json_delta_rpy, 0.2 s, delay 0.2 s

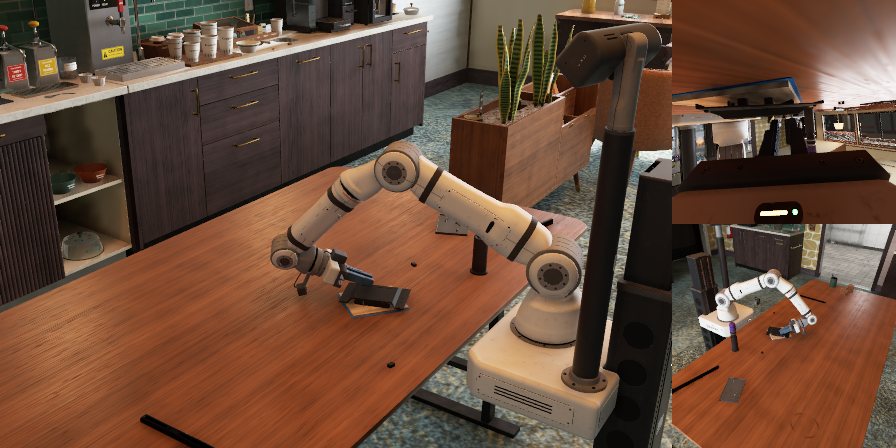R 513 54 44, -67 -62 -40, 68 -73 0, 13. Base. Camera -446 1516 930, 54 -75 -39, -81 -58 0

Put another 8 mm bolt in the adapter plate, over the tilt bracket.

{"arm": {"position": {"x": -0.3, "y": -0.3, "z": 23.2}}}
